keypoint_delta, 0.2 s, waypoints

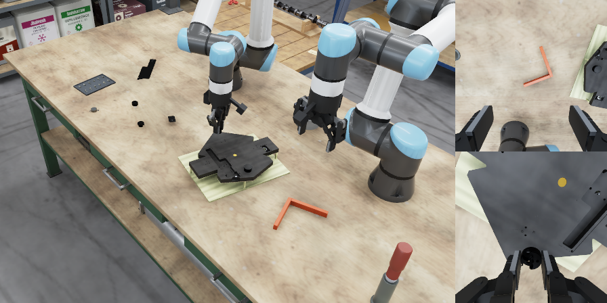R 8 943 1262, -1 100 0, -46 0 -89, 25. L 254 715 915, 0 100 0, -67 0 75, 85. Camera 1063, 3 64 77, 100 -4 0

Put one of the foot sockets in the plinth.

R515514499491500475512500520 L500500500500500500500500500
